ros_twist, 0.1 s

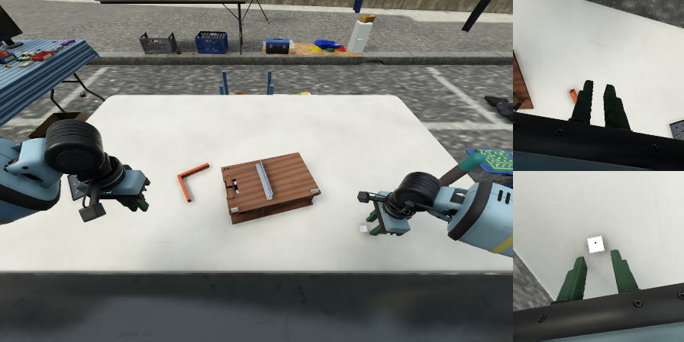R 385 -372 35, 0 -1 -100, 99 -13 1, 34. L 378 301 182, 0 0 -100, 0 100 0, 16. Base. Camera 158 0 606, 62 0 -78, 0 -100 0

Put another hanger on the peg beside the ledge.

right_twist: {linear: {x: 0.000, y: 0.000, z: -0.015}, angular: {x: 0.00, y: 0.00, z: 0.00}}
right_gripper: {position: 0.034}
left_twist: {linear: {x: 0.000, y: 0.000, z: 0.000}, angular: {x: 0.00, y: 0.00, z: 0.00}}
left_gripper: {position: 0.016}
cmd_vel: {linear: {x: 0.000, y: 0.000}, angular: {z: 0.00}}
